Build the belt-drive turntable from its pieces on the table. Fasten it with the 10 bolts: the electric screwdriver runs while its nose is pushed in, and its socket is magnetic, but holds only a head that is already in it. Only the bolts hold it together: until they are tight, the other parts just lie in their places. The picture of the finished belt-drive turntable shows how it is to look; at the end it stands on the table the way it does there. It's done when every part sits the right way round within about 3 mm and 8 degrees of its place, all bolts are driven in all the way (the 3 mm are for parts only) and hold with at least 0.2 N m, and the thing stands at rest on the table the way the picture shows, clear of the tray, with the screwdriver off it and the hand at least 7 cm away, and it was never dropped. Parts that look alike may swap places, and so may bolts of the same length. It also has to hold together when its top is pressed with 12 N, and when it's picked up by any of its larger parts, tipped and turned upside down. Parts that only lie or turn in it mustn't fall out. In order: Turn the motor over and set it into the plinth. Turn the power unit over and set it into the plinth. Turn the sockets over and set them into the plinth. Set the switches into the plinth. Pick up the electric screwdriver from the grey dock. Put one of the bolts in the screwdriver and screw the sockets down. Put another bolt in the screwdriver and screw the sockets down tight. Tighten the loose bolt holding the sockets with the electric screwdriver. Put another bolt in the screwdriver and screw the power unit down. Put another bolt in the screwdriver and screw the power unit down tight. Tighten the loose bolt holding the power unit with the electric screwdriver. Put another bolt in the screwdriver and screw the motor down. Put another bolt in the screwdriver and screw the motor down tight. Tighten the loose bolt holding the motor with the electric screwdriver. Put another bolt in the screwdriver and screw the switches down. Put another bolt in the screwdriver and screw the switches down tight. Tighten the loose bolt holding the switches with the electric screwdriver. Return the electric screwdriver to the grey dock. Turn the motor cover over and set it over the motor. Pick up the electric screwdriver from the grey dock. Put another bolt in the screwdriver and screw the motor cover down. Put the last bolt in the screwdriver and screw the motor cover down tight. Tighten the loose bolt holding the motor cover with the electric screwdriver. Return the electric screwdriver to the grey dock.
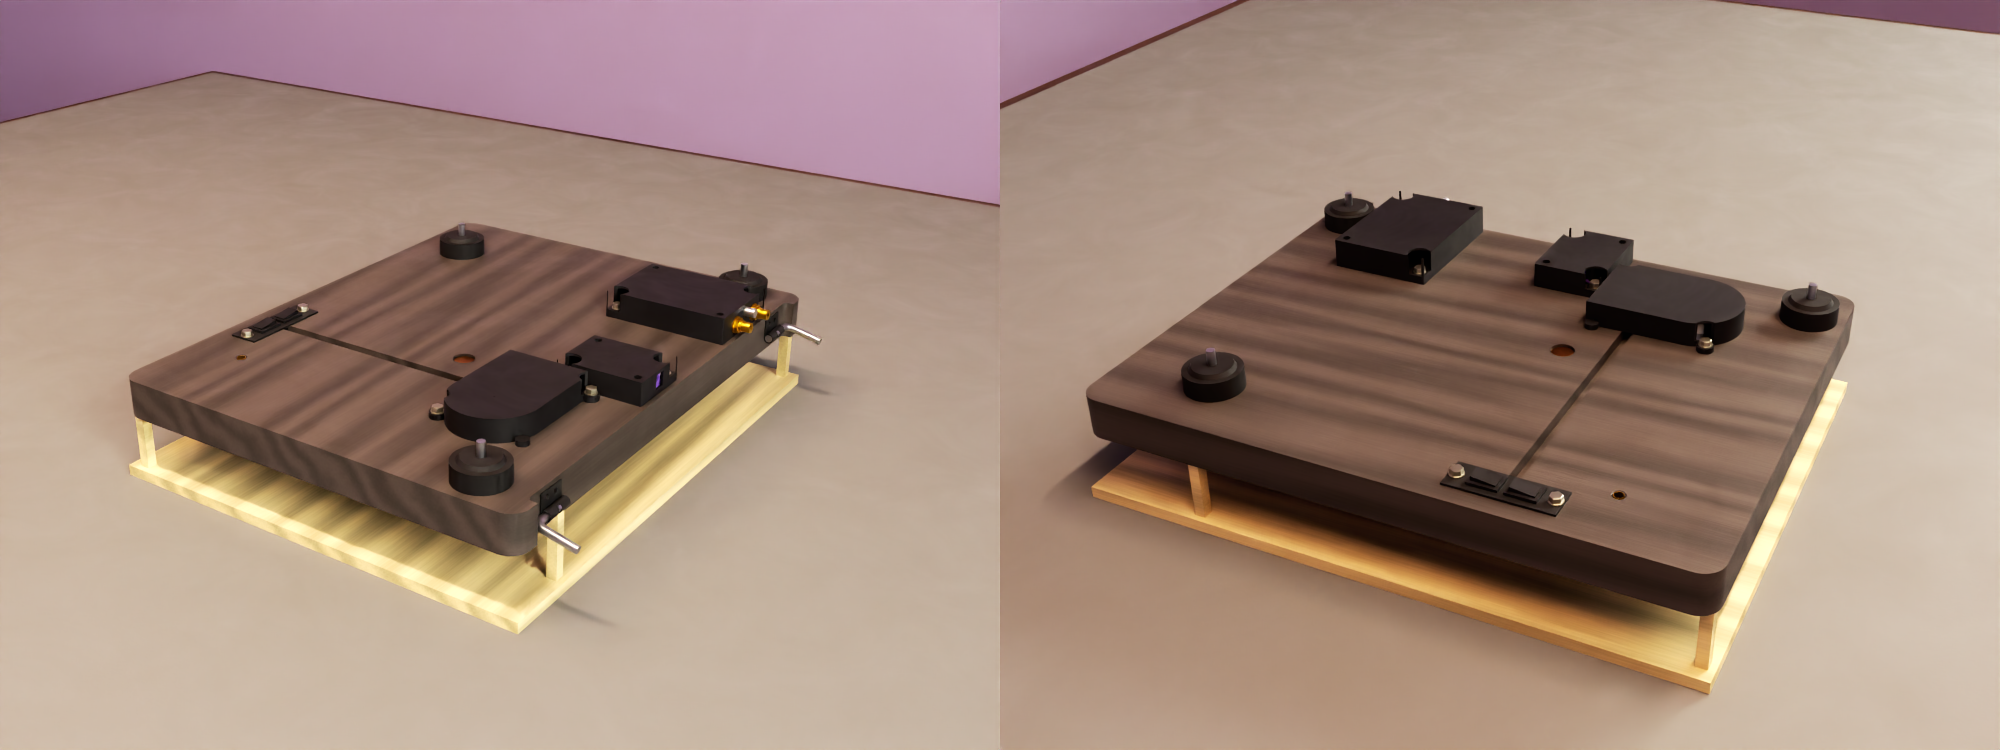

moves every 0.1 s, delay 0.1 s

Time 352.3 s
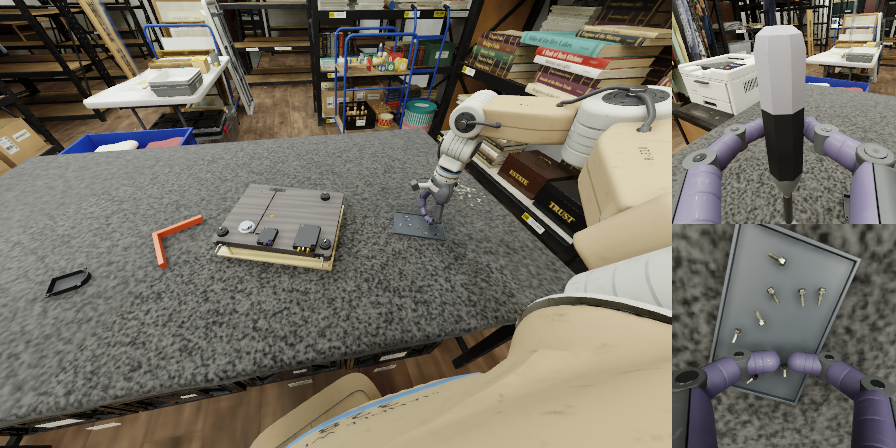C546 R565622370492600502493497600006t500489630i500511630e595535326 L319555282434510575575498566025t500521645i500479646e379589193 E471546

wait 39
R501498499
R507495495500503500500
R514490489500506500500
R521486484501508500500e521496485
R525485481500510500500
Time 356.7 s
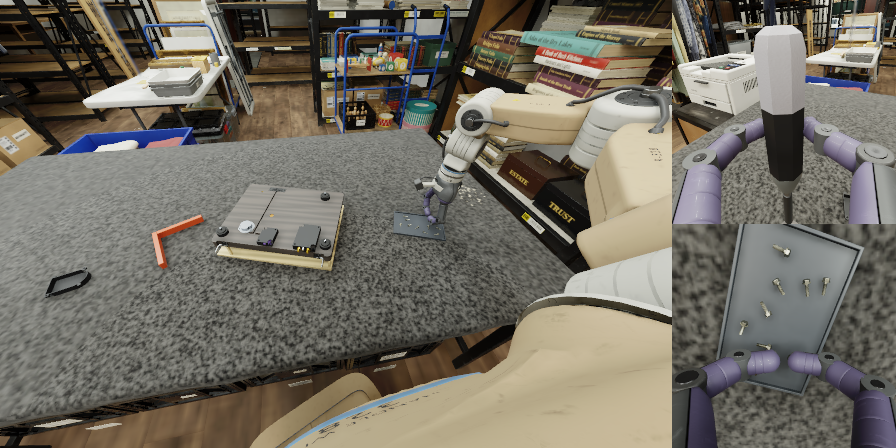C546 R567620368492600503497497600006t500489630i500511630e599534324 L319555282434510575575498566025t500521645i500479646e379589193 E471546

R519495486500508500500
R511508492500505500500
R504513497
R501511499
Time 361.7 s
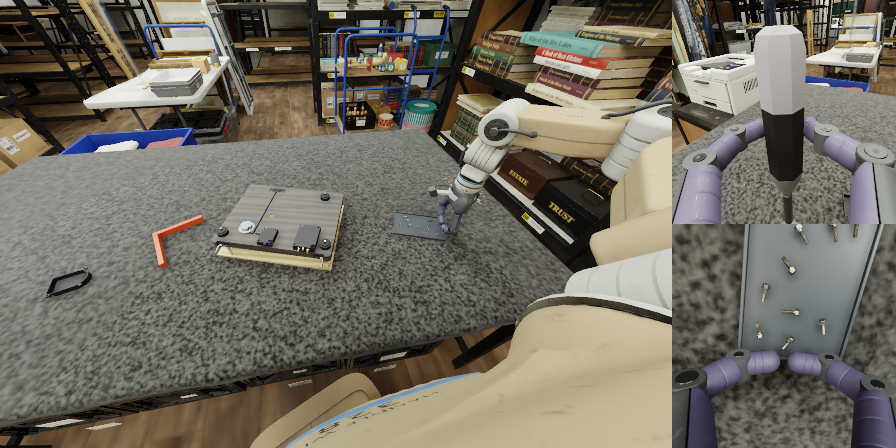C546 R575623362492600504509496599006t500489630i500511630e607537318 L319556282434510575575498566025t500521645i500479646e379590193 E471546

R500509499
R500505499
hold
R500499499
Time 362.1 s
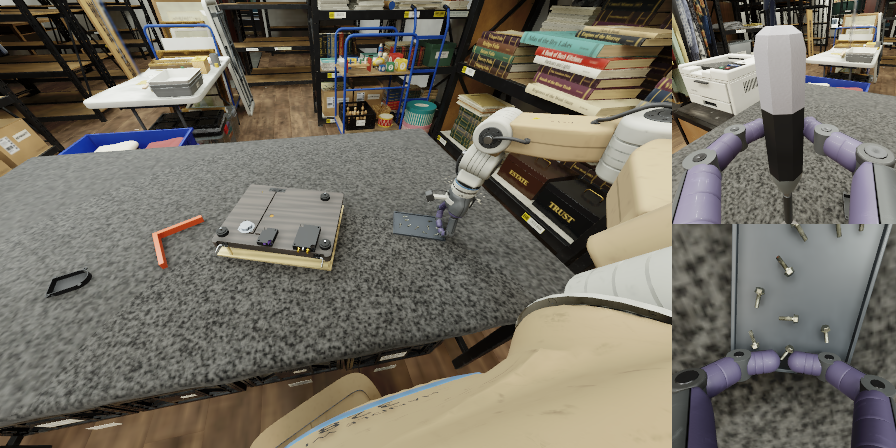C546 R575627362493600504512497599005t500489630i500511630e606538319 L319556282434510575575498566025t500521645i500479646e379590193 E471546

hold
hold
hold
hold
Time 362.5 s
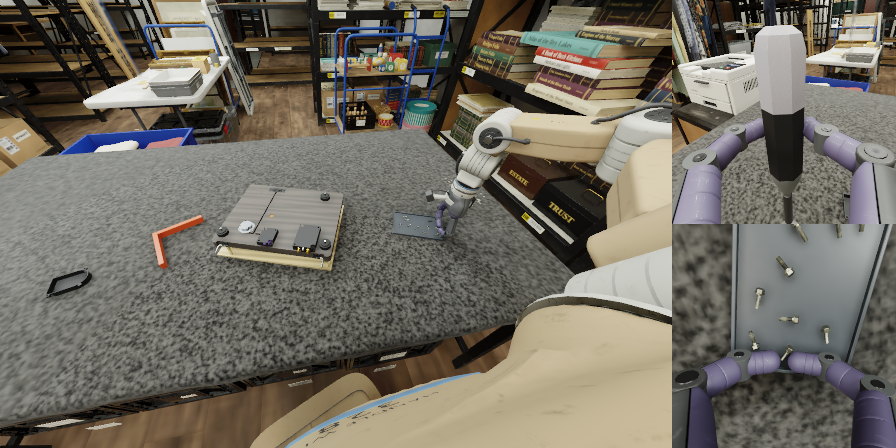C546 R575627362493600504512496599005t500489630i500511630e606538319 L319556282434510575575498566025t500521645i500479646e379590193 E471546

Rt500499501
hold
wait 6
Rt500505500i500495500
hold
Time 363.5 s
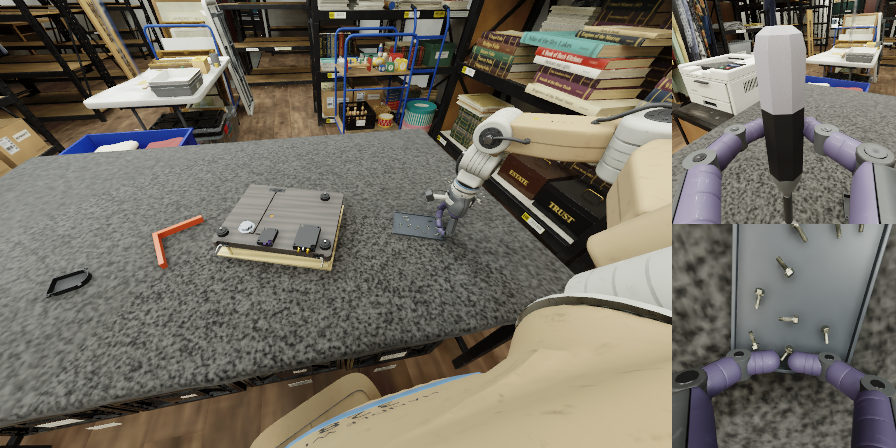C546 R575627362493600504512496599005t500489630i500511630e606538319 L319556282434510575575498566025t500521645i500479646e379590193 E471546

Ri500495500
R501500499t500499500i500499500
Rt500501499i500497498
hold
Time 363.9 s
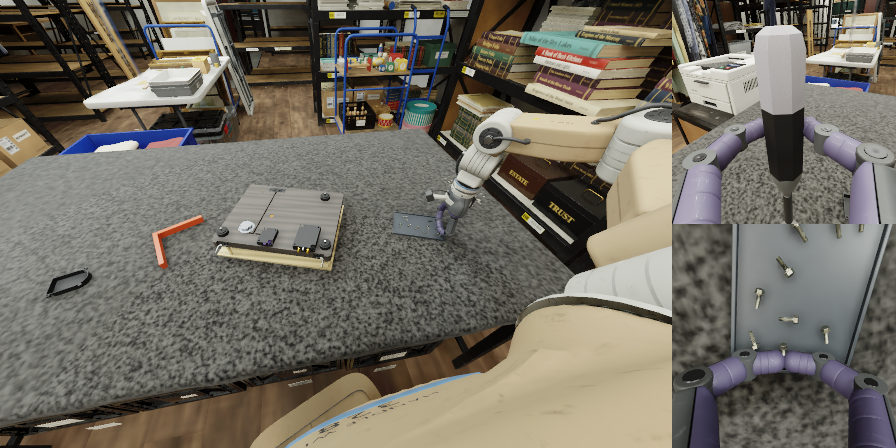C546 R575627362493600505512496599000t500492630i500507630e606538319 L319556282434510575575498566025t500521645i500479646e379590193 E471546

hold
hold
R500500499
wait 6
Re500517500
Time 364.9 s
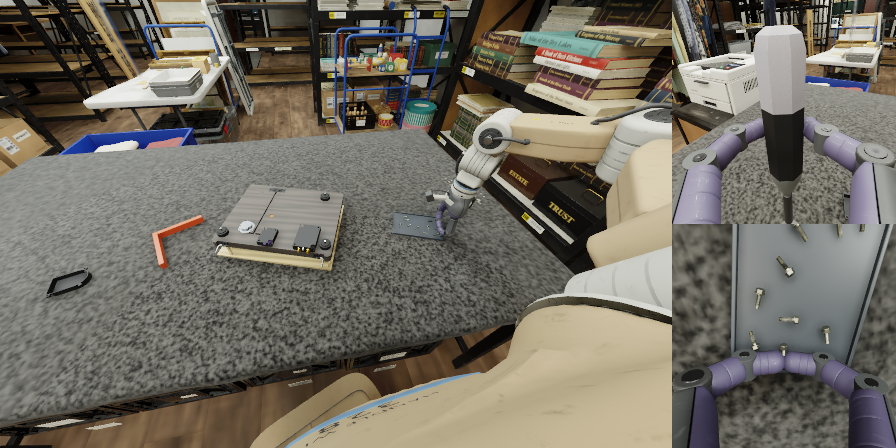C546 R575627362493600505512496599000t500493629i500507630e606538319 L319556282434510575575498566025t500521645i500479646e379590193 E471546

hold
R502496499i500497499
R501492500
R501488499
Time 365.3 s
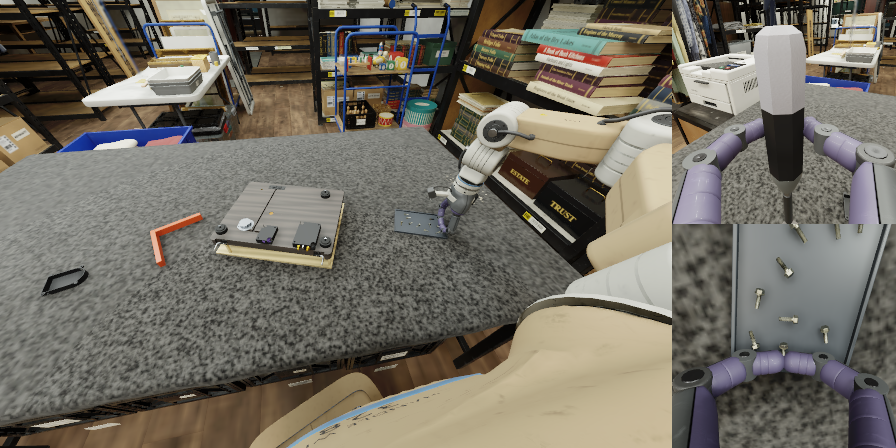C546 R575624362493600505512496599000t500493629i500507630e607540318 L319553282434510575575498566025t500521645i500479646e378588193 E471546

R500485499t500502499
R500488499e497493502
Le500500502
Re497498502
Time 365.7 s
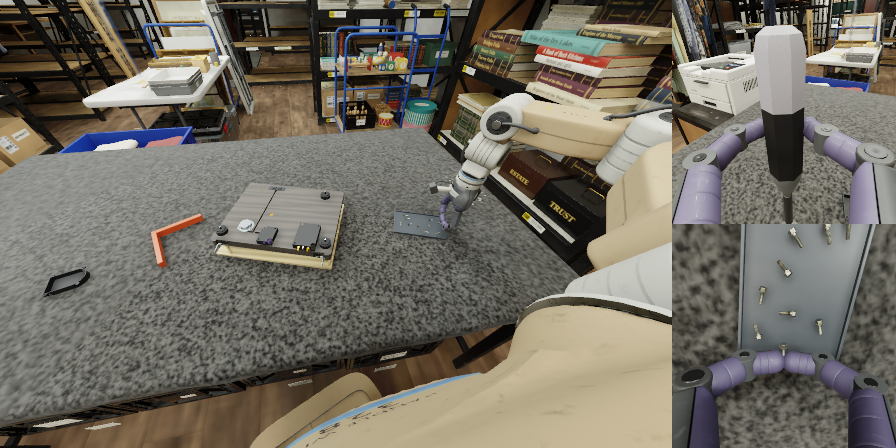C546 R575621362492600505512496599000t500493629i500506630e607539318 L319554282434510575575498566025t500521645i500479646e379589193 E471546

Le498502503
Re497497502
Le497501502
Re498497502
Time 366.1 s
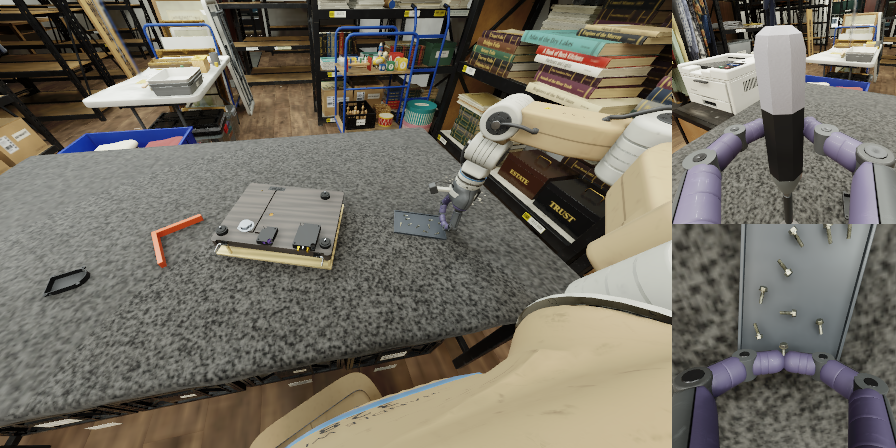C546 R575621362492600505512496599000t500493629i500506630e607540318 L319555282434510575575498566025t500521645i500479646e379589193 E471546

Le497502502
Re497496502
Le497501502
Re498497502
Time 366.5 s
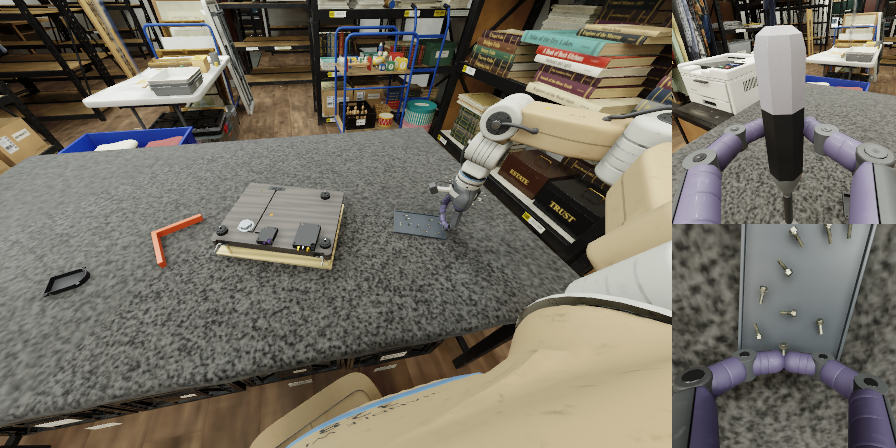C546 R575621362492600505512496599000t500493629i500506630e607540318 L319555282434510575575498566025t500521645i500479646e379589193 E471546

Le497502502
Ri500497498e497496502
Le498501502
Re498497502
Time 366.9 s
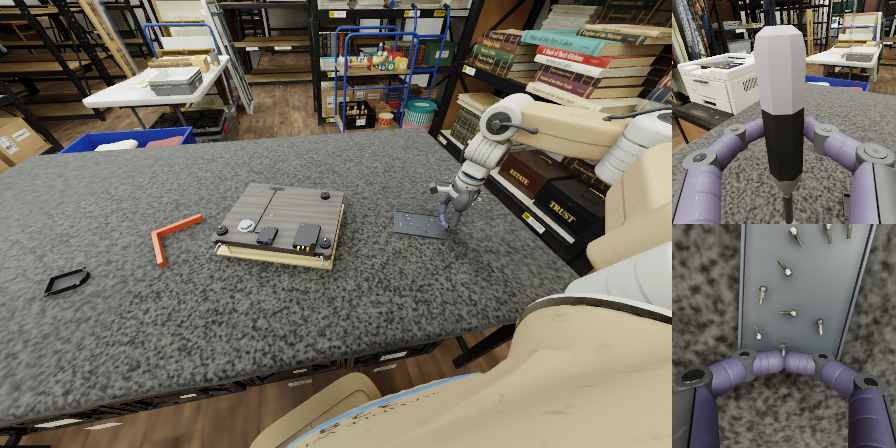C546 R575621362492600505512496599000t500493629i500506630e607540318 L319555282434510575575498566025t500521645i500479646e379589193 E471546

Le497502503
Re497497502
Le497501502
Re498496502
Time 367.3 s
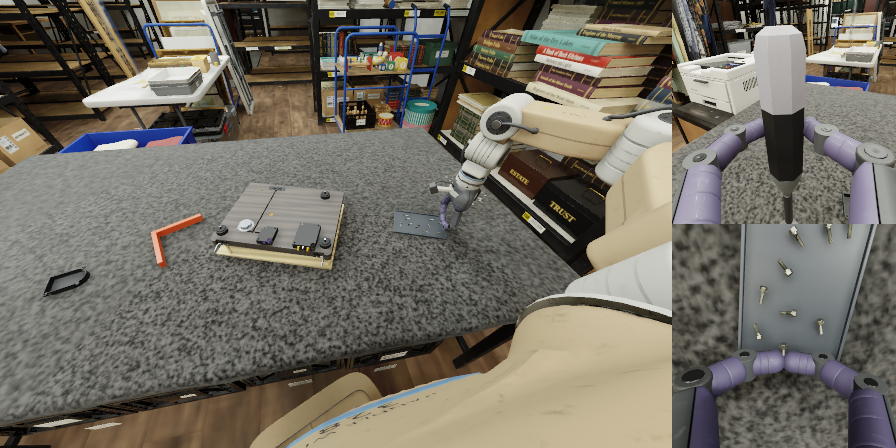C546 R575621362493600505512496599000t500493629i500506630e607540318 L319554282434510575575498566025t500521645i500479646e379589193 E471546

Le497502502
Re497497502
Le498501502
Re498497502
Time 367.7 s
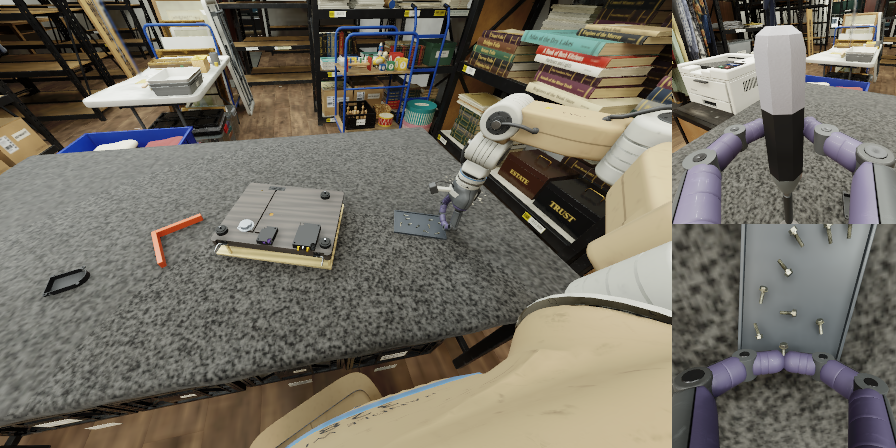C546 R575621362493600505512496599000t500493629i500506630e607540318 L319554282434510575575498566025t500521645i500479646e379589193 E471546

Le497502502
Re498496502
Le498501502
Re497497502
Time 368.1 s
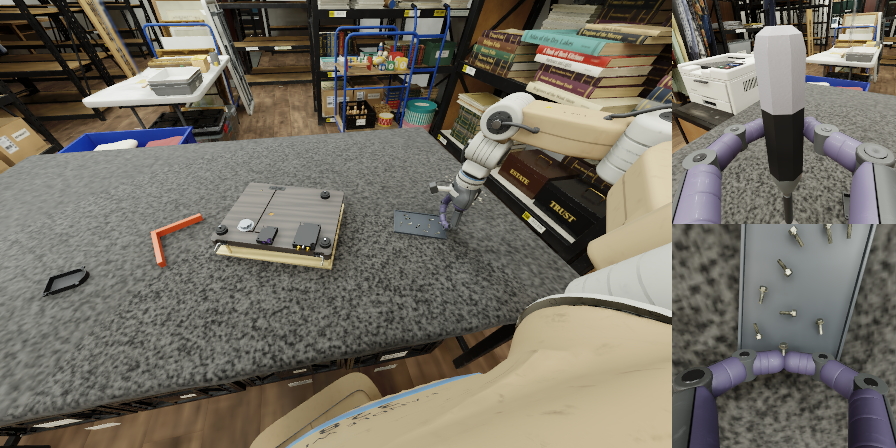C546 R575620362493600505512496599000t500493629i500506630e607539318 L319554282434510575575498566025t500521645i500479646e379589193 E471546

Le498501502
Re498498502
hold
hold
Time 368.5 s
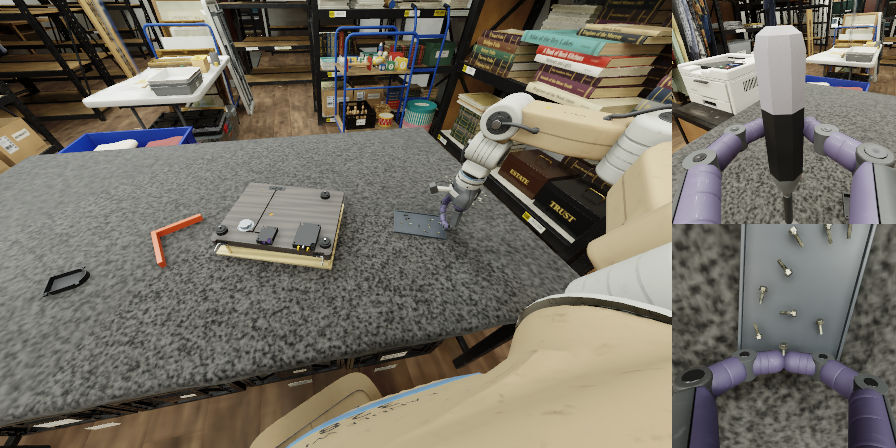C546 R575621362493600505512496599000t500493629i500506630e607540318 L319554282434510575575498566025t500521645i500479646e379589193 E471546

hold
hold
hold
hold
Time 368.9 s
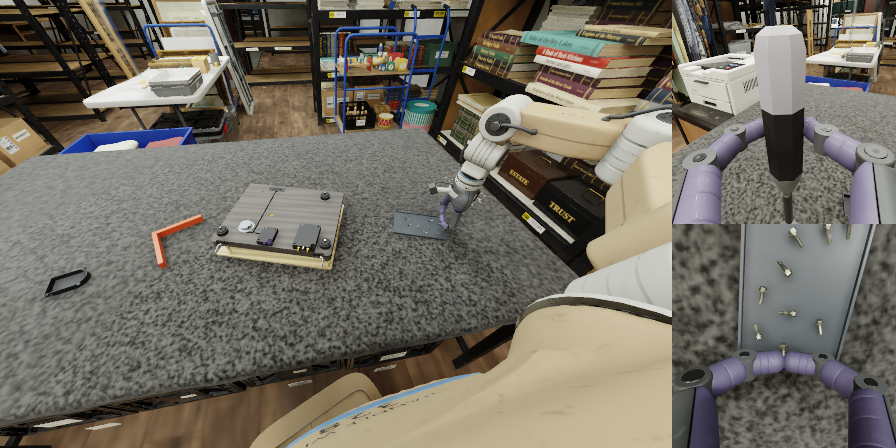C546 R575621362493600504512496599000t500493629i500506630e607539318 L319555282434510575575498566025t500521645i500479646e379589193 E471546

hold
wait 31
R500497499 L502498500
R499493499 L505498505501502498500
R497489500500498500500 L510498512502504495500
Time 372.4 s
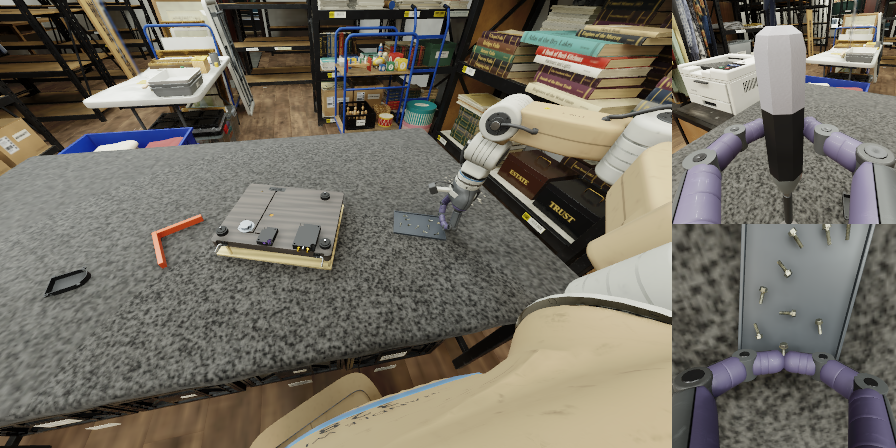C546 R575620362493600505512496599000t500493629i500506630e607539318 L320555283435510575575497566025t500521645i500479646e379589193 E471546

R492488500502490500500e495491504 L517500520502506492500
R487489501504482499500 L522500526502508489500e493492520
R481488501505474498500e492486505 L525500531503510487500
R478487501506468498500 L525503534503511487500e498498537
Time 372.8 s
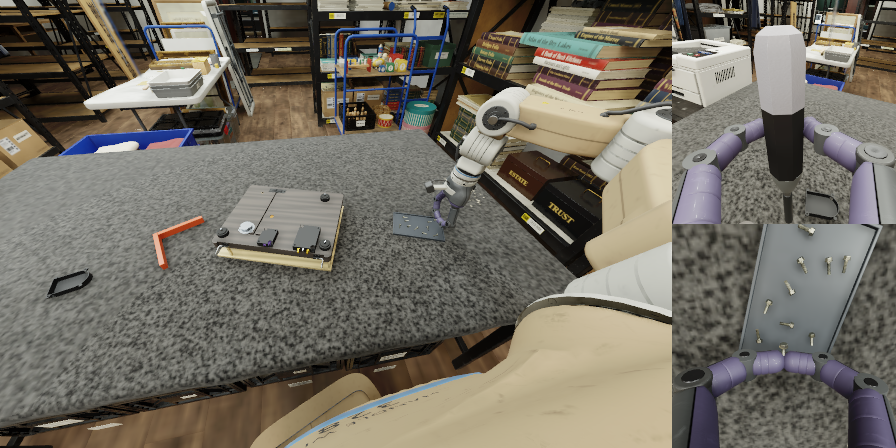C546 R570617363493600507493493599000t500493629i500506630e605537319 L328557293444516581580485558025t500521645i500479646e378587199 E471546

R474484502507463498500e489485506 L526498532504511488500
R474488501507463497500 L527501529503511489500
R472485501508462497500 L527498527503511490500e507497528
R472487500508462496500 L529500526503511490500e514500533
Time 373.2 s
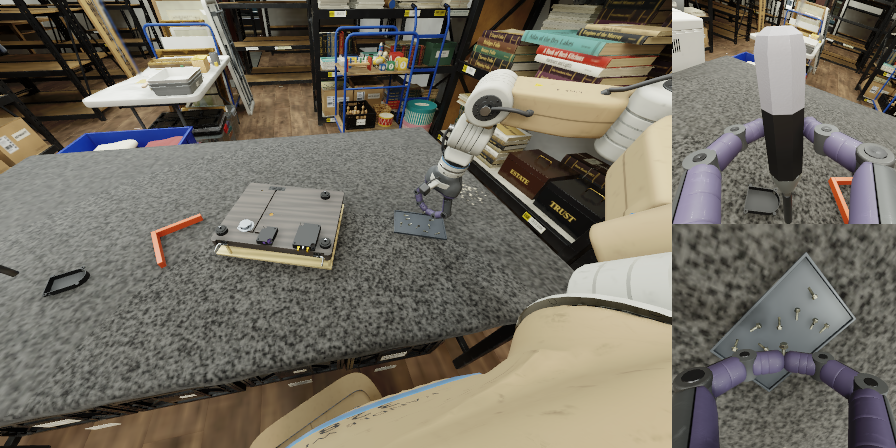C546 R560610364491599513440484579000t500493629i500506630e602531321 L340556307462521590584467543025t500521645i500479646e378585212 E471546

R473487500508463496500 L531501527503512490500e515501532
R472487499507462496500 L533501530503513490500
R472487498507463495500 L534501530503513490500
R472487498508464495500 L535502530503513490500
